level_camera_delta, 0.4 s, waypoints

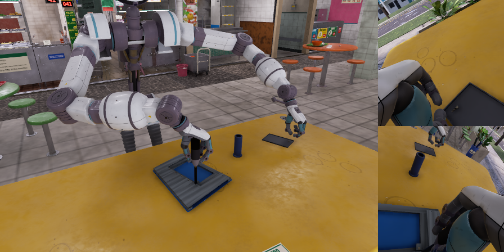R 13 552 901, -7 100 0, 96 6 27, 20, tips 21 32 152, 34 68 153, 8 77 154. L 561 667 1292, -10 99 -6, -49 1 87, 0, tips 25 -43 133, 27 -74 135, 8 -54 93. Base. Camera 1458, -1 42 91, 100 3 0

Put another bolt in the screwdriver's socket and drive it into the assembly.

R499510500500500500485t503529491i497489495m500482493 L501500498500500500501t500500500i500500500m500500500 B500500500
